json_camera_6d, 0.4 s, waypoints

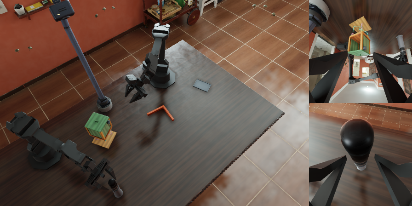R -217 398 1126, 60 69 40, -50 72 -49, 56. L -149 -26 1303, -62 72 30, 55 68 -49, 50. Camera 1317, -3 -57 -82
{"right": {"position": [-0.217, 0.398, 1.126], "rotation": [0.627, -0.094, -0.773, -0.496, 0.717, -0.490], "gripper": 0.056}, "left": {"position": [-0.149, -0.026, 1.303], "rotation": [0.559, 0.143, 0.817, 0.546, 0.678, -0.492], "gripper": 0.050}}

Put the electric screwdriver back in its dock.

{"right": {"position": [-0.231, 0.383, 1.116], "rotation": [0.629, -0.099, -0.771, -0.492, 0.717, -0.494], "gripper": 0.055}, "left": {"position": [-0.150, -0.026, 1.303], "rotation": [0.558, 0.143, 0.817, 0.545, 0.679, -0.491], "gripper": 0.051}}
